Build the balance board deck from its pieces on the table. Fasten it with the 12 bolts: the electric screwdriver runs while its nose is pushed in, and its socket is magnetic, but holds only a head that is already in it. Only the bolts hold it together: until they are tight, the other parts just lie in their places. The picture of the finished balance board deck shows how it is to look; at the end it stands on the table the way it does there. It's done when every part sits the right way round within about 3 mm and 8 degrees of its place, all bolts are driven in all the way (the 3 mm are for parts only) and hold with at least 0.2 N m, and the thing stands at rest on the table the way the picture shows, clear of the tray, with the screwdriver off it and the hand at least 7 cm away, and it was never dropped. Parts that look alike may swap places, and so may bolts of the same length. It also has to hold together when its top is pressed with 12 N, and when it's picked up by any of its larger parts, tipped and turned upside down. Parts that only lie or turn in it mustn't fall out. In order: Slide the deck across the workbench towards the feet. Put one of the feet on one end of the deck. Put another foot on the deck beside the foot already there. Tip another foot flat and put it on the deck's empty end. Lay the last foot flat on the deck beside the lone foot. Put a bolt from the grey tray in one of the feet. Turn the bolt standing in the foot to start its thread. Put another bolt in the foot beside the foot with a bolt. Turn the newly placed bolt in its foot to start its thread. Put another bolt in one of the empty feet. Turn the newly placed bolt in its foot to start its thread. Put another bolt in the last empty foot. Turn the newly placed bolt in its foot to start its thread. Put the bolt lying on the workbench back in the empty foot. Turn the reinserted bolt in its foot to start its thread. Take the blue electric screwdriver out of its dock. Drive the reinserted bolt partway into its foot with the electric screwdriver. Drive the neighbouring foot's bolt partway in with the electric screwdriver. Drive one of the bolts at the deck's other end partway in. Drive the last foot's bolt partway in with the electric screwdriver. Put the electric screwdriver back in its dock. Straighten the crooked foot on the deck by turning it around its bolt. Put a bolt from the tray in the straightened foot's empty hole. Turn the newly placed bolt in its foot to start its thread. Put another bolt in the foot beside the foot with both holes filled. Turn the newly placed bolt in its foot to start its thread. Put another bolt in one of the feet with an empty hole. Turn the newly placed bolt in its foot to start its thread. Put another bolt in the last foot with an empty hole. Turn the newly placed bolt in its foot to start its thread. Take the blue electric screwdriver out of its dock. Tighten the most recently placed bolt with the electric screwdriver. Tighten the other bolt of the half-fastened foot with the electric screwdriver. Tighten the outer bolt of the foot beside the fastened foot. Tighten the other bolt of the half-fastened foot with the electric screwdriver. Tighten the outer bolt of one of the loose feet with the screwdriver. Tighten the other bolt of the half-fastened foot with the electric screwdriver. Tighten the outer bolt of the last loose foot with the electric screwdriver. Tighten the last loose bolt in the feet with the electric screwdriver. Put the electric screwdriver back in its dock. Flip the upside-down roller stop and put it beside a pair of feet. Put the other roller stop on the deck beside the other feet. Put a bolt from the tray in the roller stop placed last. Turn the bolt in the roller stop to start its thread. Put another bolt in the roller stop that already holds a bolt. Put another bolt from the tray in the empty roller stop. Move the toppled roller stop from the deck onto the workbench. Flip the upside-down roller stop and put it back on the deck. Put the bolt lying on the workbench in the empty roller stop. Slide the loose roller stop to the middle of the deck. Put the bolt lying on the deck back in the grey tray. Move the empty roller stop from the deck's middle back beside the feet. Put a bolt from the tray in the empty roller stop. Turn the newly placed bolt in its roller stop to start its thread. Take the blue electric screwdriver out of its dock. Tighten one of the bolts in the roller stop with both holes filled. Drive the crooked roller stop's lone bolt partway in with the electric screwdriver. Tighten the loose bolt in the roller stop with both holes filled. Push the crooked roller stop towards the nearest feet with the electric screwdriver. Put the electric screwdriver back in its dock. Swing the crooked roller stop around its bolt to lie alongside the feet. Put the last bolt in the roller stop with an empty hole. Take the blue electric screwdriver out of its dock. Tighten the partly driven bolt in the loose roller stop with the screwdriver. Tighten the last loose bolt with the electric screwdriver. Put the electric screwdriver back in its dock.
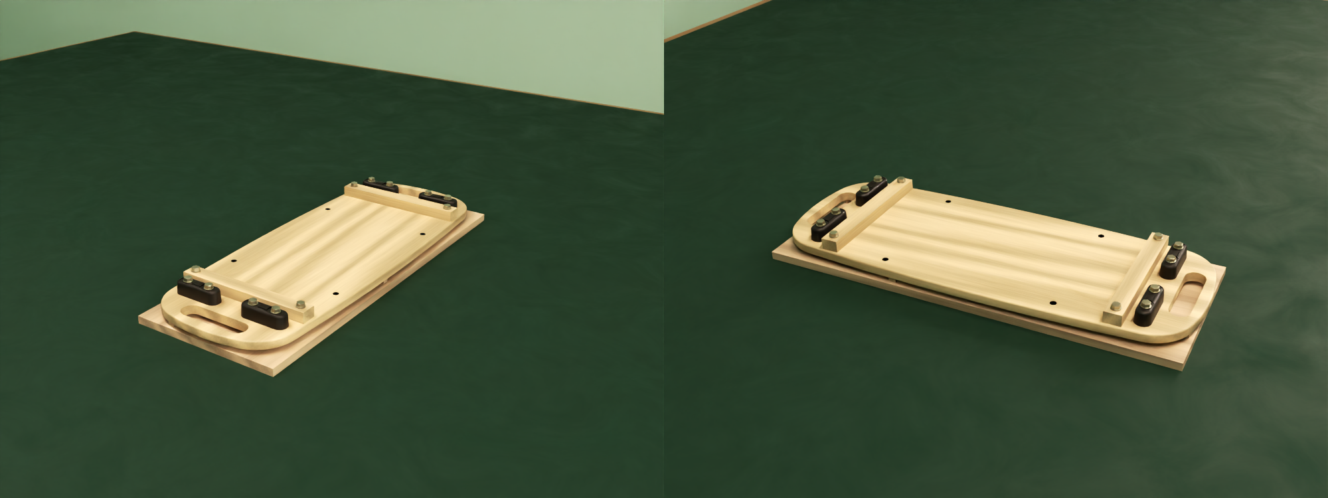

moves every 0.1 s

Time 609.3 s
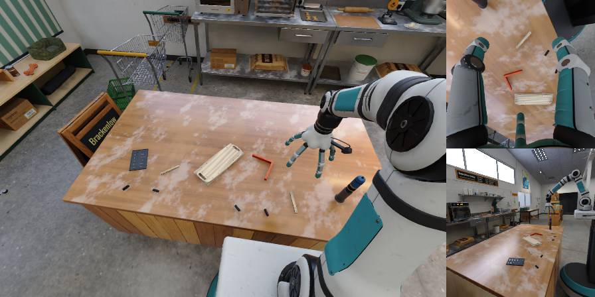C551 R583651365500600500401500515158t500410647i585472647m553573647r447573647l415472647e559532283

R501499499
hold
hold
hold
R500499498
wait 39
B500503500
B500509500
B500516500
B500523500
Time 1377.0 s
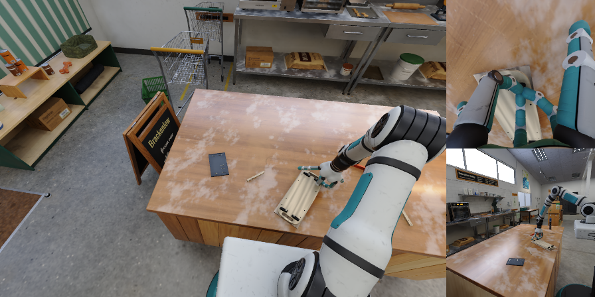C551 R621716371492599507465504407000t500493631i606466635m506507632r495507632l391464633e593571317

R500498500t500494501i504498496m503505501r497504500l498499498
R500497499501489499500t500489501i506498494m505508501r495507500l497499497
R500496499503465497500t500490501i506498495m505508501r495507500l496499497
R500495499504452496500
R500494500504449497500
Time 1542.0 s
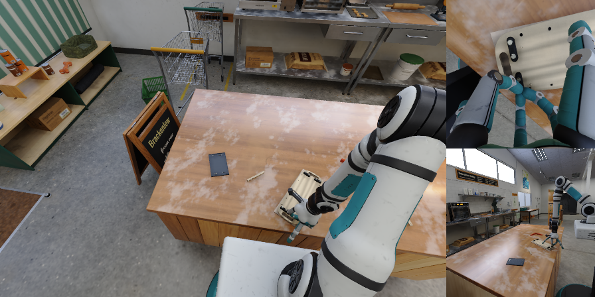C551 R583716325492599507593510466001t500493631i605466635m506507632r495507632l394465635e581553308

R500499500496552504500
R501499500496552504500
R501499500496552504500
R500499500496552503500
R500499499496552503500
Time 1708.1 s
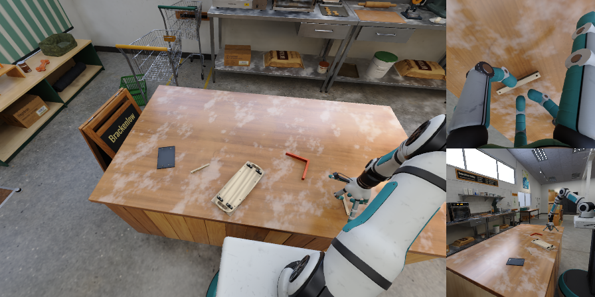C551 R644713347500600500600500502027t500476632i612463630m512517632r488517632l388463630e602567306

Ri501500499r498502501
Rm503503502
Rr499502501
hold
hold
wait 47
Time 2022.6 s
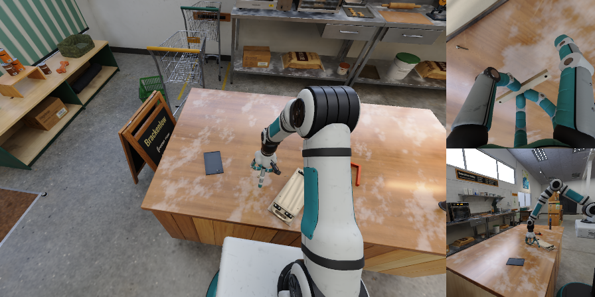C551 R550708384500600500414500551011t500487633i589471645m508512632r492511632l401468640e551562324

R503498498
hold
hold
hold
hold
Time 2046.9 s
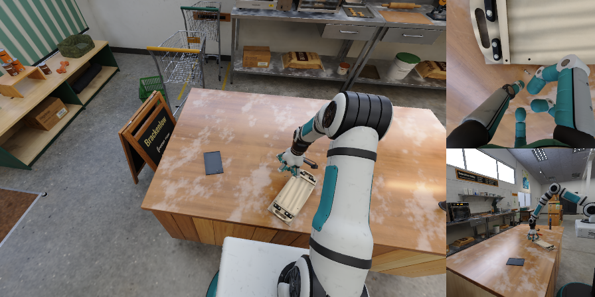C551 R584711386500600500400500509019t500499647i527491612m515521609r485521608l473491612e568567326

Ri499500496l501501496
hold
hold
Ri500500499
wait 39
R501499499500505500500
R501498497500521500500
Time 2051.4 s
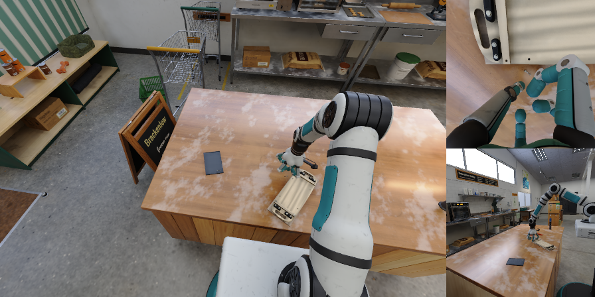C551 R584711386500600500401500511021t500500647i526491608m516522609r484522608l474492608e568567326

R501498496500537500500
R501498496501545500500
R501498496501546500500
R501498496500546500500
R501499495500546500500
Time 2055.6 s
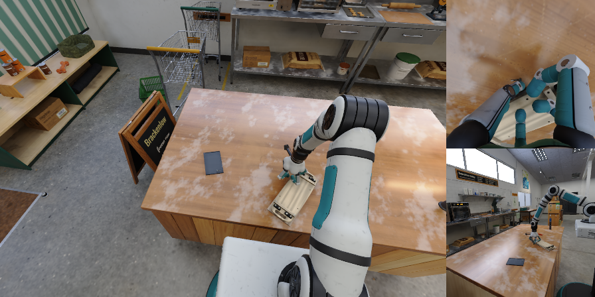C551 R585719382500600500575500434021t500500646i526491608m516522609r484522608l474492608e570571328

R499499505
R499500505
R498500505
R498499505
R497500505
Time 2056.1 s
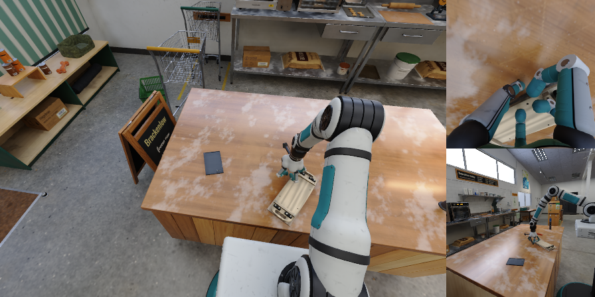C551 R584719385500600500576500434021t500500646i526491608m516522609r484522608l474492608e570572329

R497500504
R497499503
R496499503
R495500503
R495500502
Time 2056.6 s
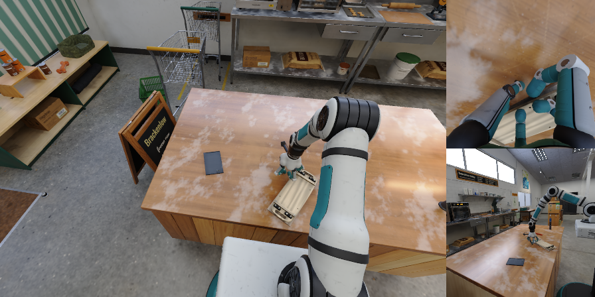C551 R582719387500600500575500434021t500500646i526491608m516522609r484522608l474492608e568573330

R495500501
R495500501t500498502
R495500500
R494500500t500497502
R494500500
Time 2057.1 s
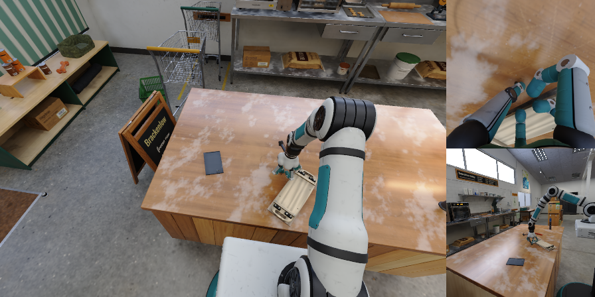C551 R579719388500600500575500434022t500502646i526491608m516522609r484522608l474492608e567573330

R494500499
R494500498
R494499497t500496502
R495498497t500496502
R497495498t500495502
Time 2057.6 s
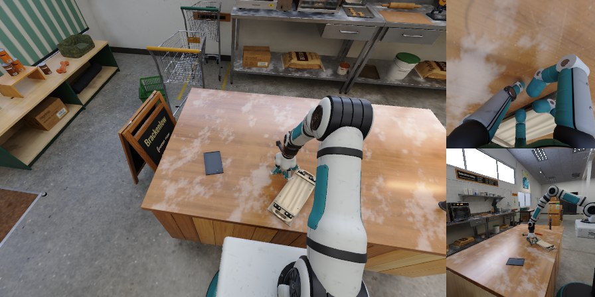C551 R576719388500600500576500434021t500499647i526491608m516522609r484522608l474492608e565572330

R499488500
R499483500t500501499
R497481496t500503498
R493483492
R489484489t500502499
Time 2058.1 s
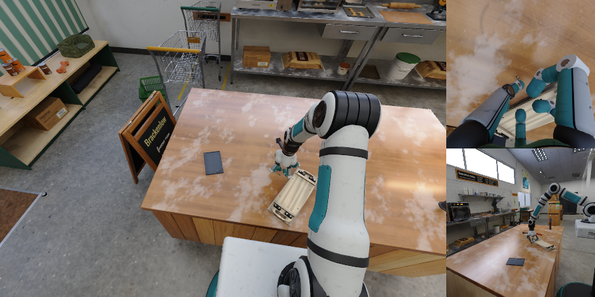C551 R574711386500600500575500434021t500499647i526491608m516522609r484522608l474492608e563566326

R489487489
R493491492
R497495495
hold
hold
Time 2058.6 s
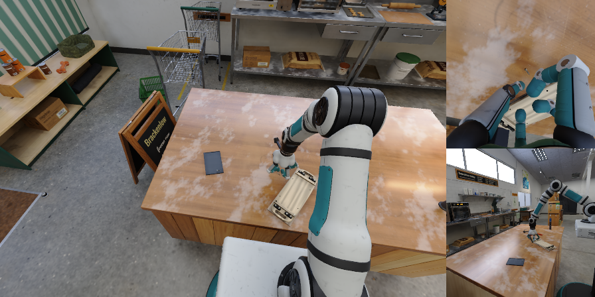C551 R570707383500600500575500434021t500500646i526491608m516522609r484522608l474492608e561562324

hold
R501499499
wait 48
Rt500493503i503499508m501501505r499501506l497499508
Rt500468510i521493529m508510525r493510526l479493528
Rt500436508i557482534m523531538r477531538l443481534
Rt500424498i574476518m533545531r467545531l426476519
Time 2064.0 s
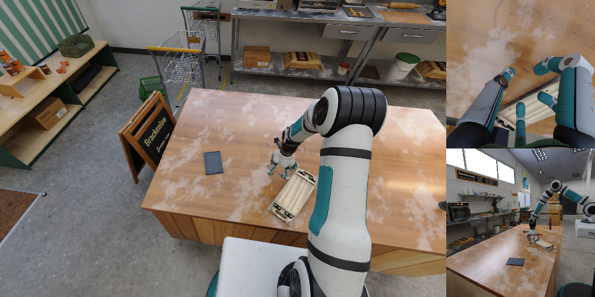C551 R570707383500600500575500434079t500456657i559481643m529540641r471539641l441481643e561562324

Rt500445493i564480497m529540514r471540514l439480499
Ri538488485m517524501r483524501l466489487
Rt500487494r493510498l487496491
Rt500493497i507497494l492497494
hold
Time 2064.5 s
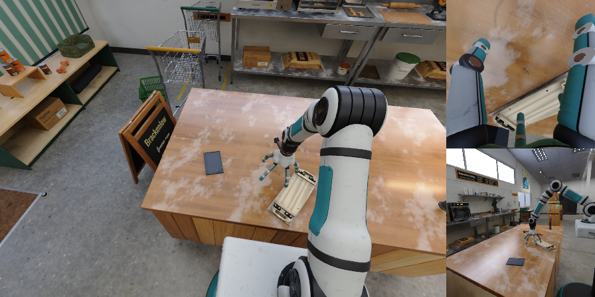C551 R570707383500600500575500434158t500411647i612464630m553572647r447573647l391465632e561562324

Rt500501500m499499500r501499500l496498496
Rt500509500m497497500r503496500
Rt500512500m495494500r505493500
Rt500511500m494492500r506492500
Rt500508500m494491500r506492500l499500500
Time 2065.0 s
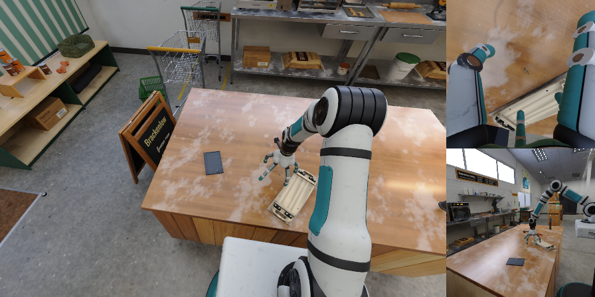C551 R570707383500600500575500434145t500422647i613463629m548566647r452566647l388463629e561562324

Rt500506500m494491500r506492500
Rm494491500r506491500
Rt500504500m494491500r507491500
Rt500505500m494491500r507491500
Rt500507500m494491500r507491500
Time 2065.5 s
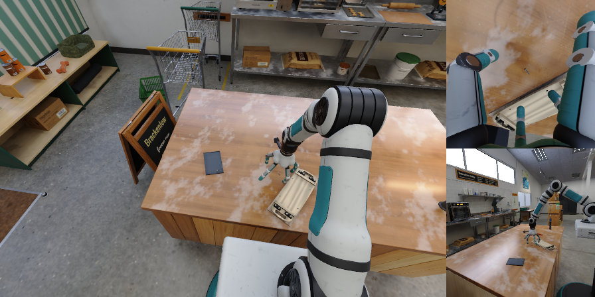C551 R570707383500600500575500434115t500431647i613463629m538552647r463552647l387463629e561562324

Rt500508500m493491500r507491500
Rt500508500m493491500r507490500
Rt500508500m493491500r507490500
Rt500508499m493491499r507490499
Rt500508499m493490495r507490495
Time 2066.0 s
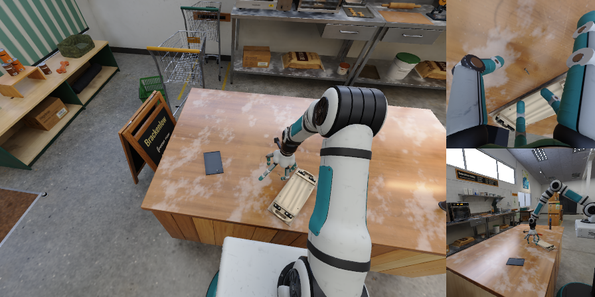C551 R570707383500600500575500434088t500442647i613463629m529540647r472539647l387463629e561562324

Rt500508500m493490492r507490491
Rt500509500m494491490r506491489
Rt500510499m494492490r506492490
Rt500511494m494492493r506492494
Rt500512490m494492496r506492497
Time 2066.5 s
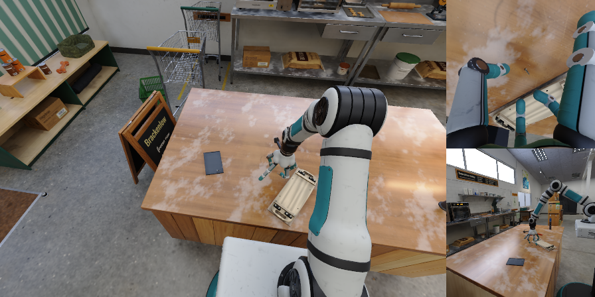C551 R570707383500600500575500434055t500457645i613463629m519526634r482525633l387463629e561562324

Rt500511489m494492499r506492499
Rt500510491m494492499r506491499
Rt500510495m497496500r503496500
Rt500508498m497496500r503496500
Rt500507500m497496500r502497500
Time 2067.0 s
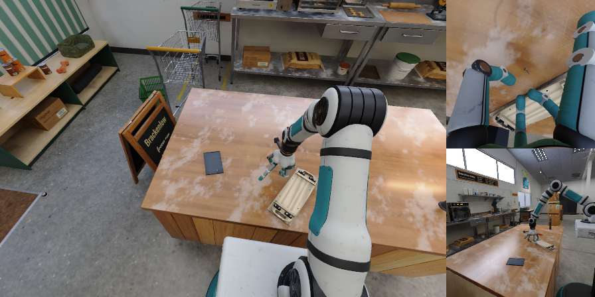C551 R570707383500600500575500434027t500474633i613463629m512516633r489515633l387463629e561562324

Rt500505500
Rt500506500
Rt500505500
Rt500505500
Rt500502498i499501501m498498498r502498498
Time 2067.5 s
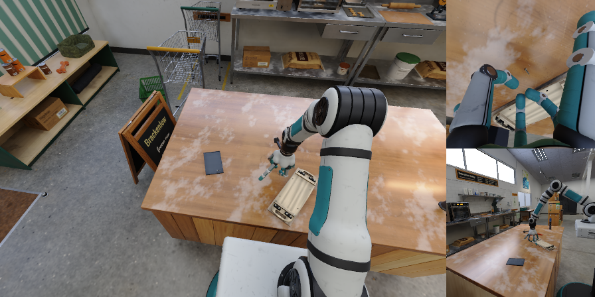C551 R570707383500600500575500434018t500482633i613463629m510513633r490513632l387463629e561562324

Rt500505495i496502504m496495496r504495496l503501503
Rt500501500i501500500m500501500r500500501l500500499
Rr499502502l500500499
Rm502503502
Rl496499496
Rl496499496
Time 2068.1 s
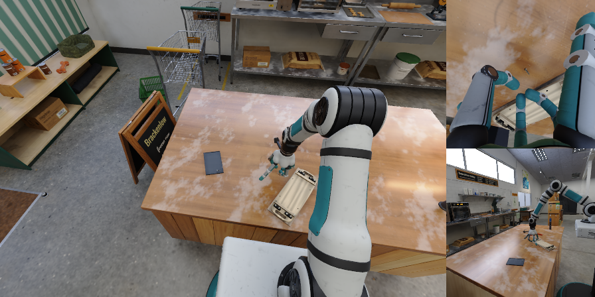C551 R570707383500600500575500434017t500483632i612464630m509513632r491513633l390464632e561562324

hold
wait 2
R502506500500501500500
R503514502500503500500
R503516502500504500500
R503511502
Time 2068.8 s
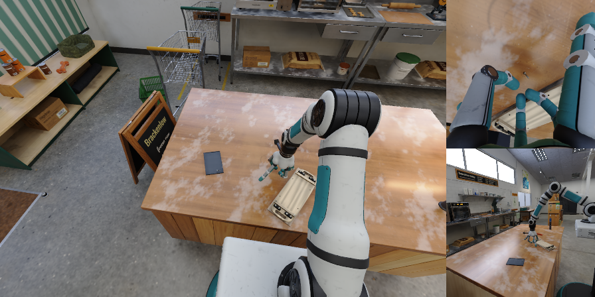C551 R571712384500600500573500432017t500483632i612464630m509513632r491513633l390465632e562566326

R502505501
R501501499
hold
hold
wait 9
R501502500t500498500m502502500r498502500
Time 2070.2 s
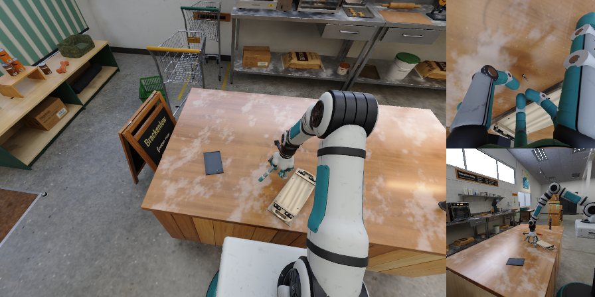C551 R571714384500600500573500431017t500483632i612464630m509513632r491513633l390465632e562567327

R503510502500501500500
R505517504
R504517503
R502513501
R501509500501500500500
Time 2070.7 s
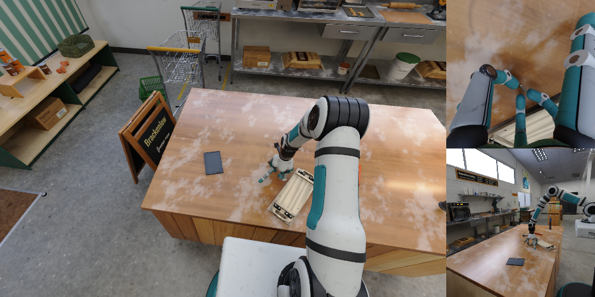C551 R573721386500600500572500431021t500481632i612464630m511515632r489515633l390465632e563573330

R501507499
hold
hold
R500500499
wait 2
Rt500502500m499499500r501499500l497499497
Rt500505500m497496500r503496500
hold
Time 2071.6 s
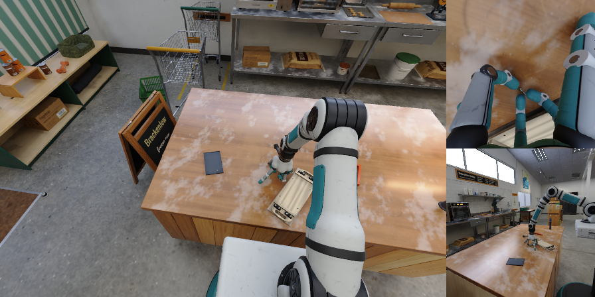C551 R573723386500600500572500431019t500483632i612464630m510514632r490514632l390465632e564574331

Rt500504500
Rt500504500m497496500r503496500
Rt500504500
Rt500501500m499499500r501499500
Rt500502499i498501502m499499499r501499499l500500499
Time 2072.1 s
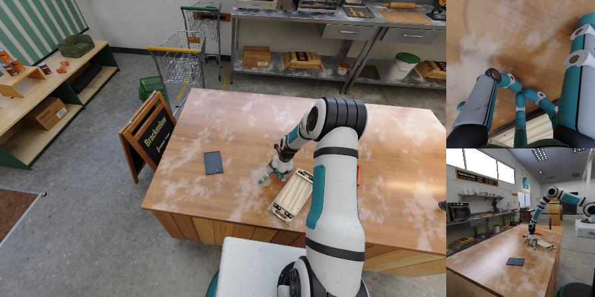C551 R573723386500600500572500431007t500489632i612464630m507510632r493509632l390465632e564574331

Ri495501504l502501502
R501497500t500502499i494502505m498498499r502498499l503501503
R501493500l503501503
R500491499i498501502
R500492498l502500502
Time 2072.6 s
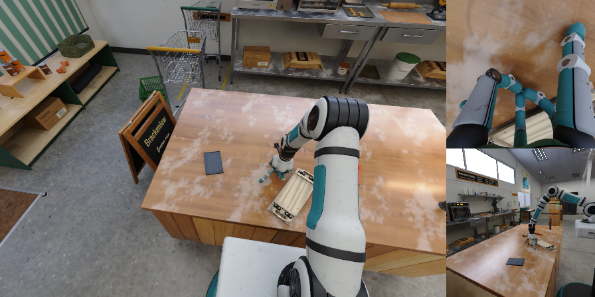C551 R573721386500600500572500431005t500490631i603467638m507509632r493509632l394466636e563573330

R500495499i501500499
hold
hold
R501499499i498500501l501501501
Rt500501500i497501502m497499499
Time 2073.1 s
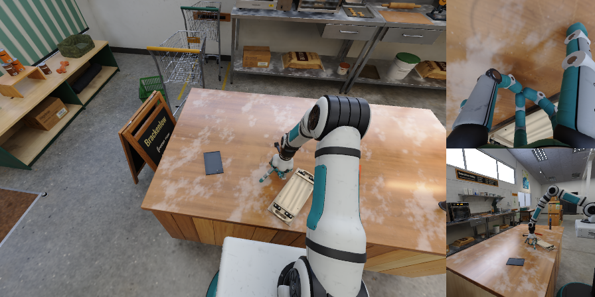C551 R573720386500600500572500431005t500490631i603467638m507508632r493509632l396466637e563572330

Ri496501502r502499499
R502492498i497501502l500500499
R505481496m498500499l499499499
R511473492501500501500r503500499
R518469486501500502500i501500499l502501501
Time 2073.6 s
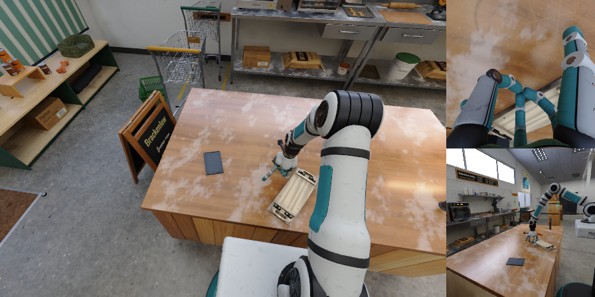C551 R575713384499600501572501431005t500491632i600468640m507508632r493509632l395466636e564567326

R522474484504500505500t500499500l501500501
R522485486508500509500i502499498
R521493486511500512500i502499499l501500500
R520496488512500512500t500501500i502499499m499499499r501499499l497499498
R518498488512500512500
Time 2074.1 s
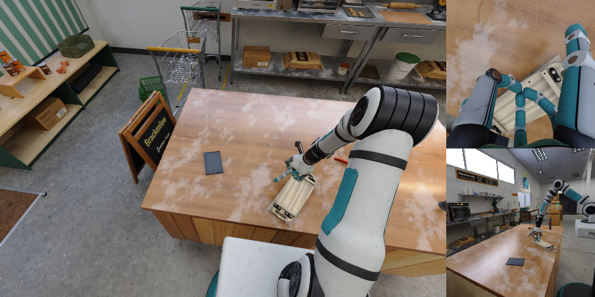C551 R586705377481597518570526433005t500490632i602467638m507509632r493509632l396466637e575558317

R516499489511500512500i501500499l500500499
R516499490511500512500l500501500
R520500488514500514500m498499499
R525501485517500517500l500500501
R529502482519500519500l501500501
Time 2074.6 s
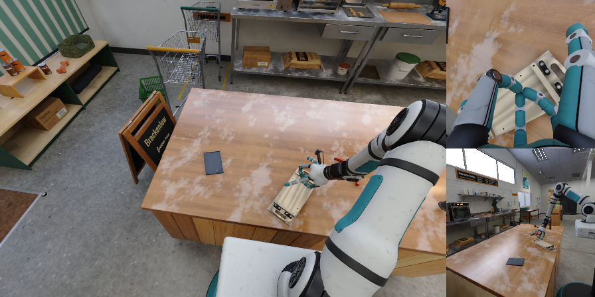C551 R597705371457581541558559444004t500491632i603467637m507508632r493509632l395466636e592562311

R530502481519500519500r502499499
R530502481516500516500l499500499
R527502482509500509500
R521502485503500503500l499500499
R513501490501500501500l501500501
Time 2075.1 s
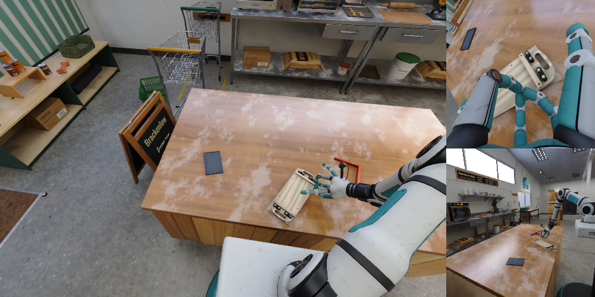C551 R610706363444562555544579457004t500491632i603467637m507508632r493508632l395466636e611574303

R507501494
hold
R500499499l499500499
Rl498499498
hold
Rl501500500
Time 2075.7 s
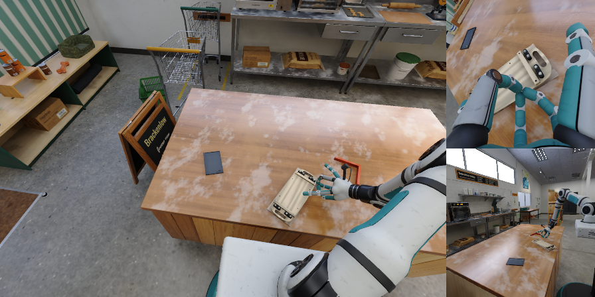C551 R612706362443562555544579457004t500491632i603467637m507508632r493508632l395466636e613575302

hold
hold
Rt500501499
hold
hold
Rm498500499
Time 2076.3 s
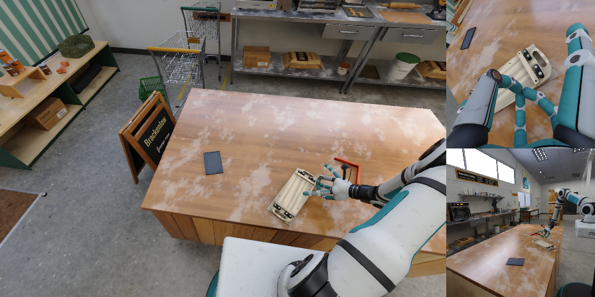C551 R612706362443562555544579457004t500491631i603467637m507508632r493508632l397466636e613575302

hold
R499501509
R499502520
R500505522
R500507516
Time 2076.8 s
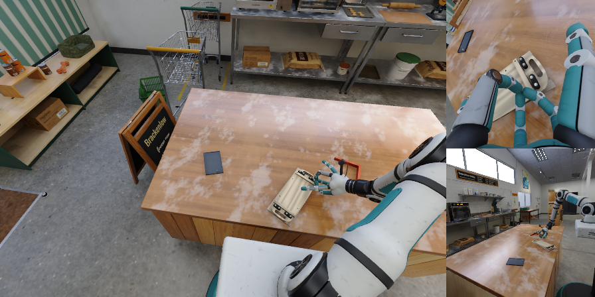C551 R612708369443562554544579457004t500491631i603467637m507508632r493508632l397466636e612578305

R500509507r502500499
R499511501
R499508499
hold
hold
hold
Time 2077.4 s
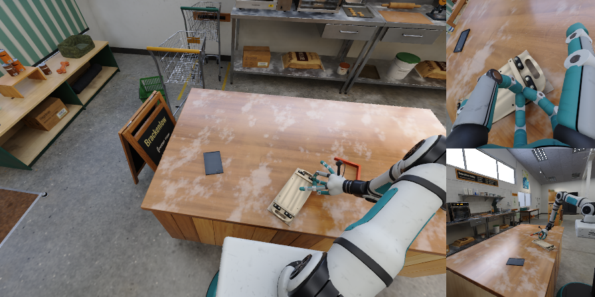C551 R611712371443562555544579457004t500491631i603467637m507508632r493509632l397466636e612582307

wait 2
R499500499t500500501
R500501499
R500502499
R499501499
Rt500500499
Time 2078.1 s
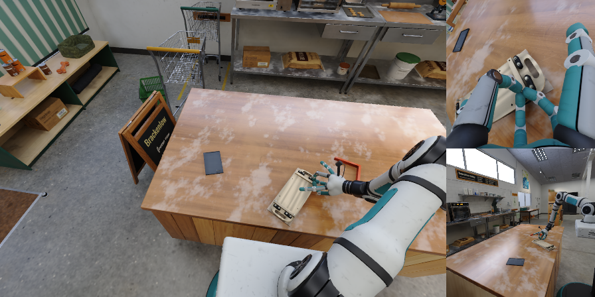C551 R612713371443562555544579457004t500491632i603467637m507508632r493509632l397466636e613583308

R499500499
hold
Rr501499499
hold
Ri501500500
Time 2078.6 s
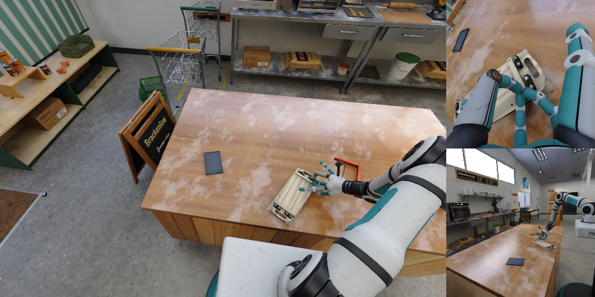C551 R611713371443562555544579457004t500491631i603467637m507508632r493509632l397466636e613583308

Ri503499498m499500500r501500500l498499499
Rt500497501i506498495m500502500r500501500l494498496
Rt500496501i508497493m501503500r499502500l492498494
Rr499502500l493498494
Rr499502500
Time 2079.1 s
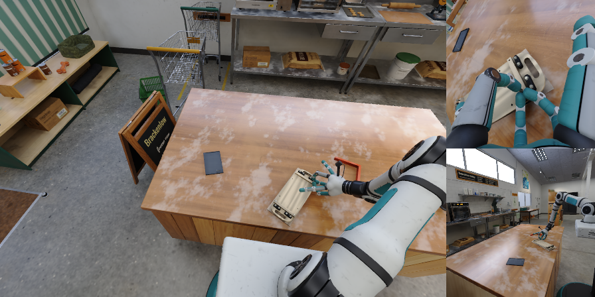C551 R611713371443562555544579457009t500488632i611464631m507510632r493510632l389464631e613583308

hold
R500499499
R500500498
R500500498
R500499498
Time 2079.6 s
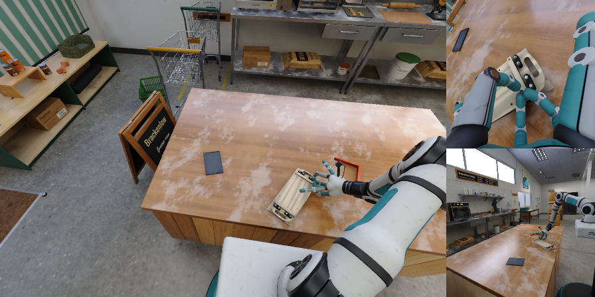C551 R612714371443562555544579457010t500487632i612463630m508511632r492511632l388464630e613583307

R501498498
hold
R501499498
Rt500498500m501501500r499501500
hold
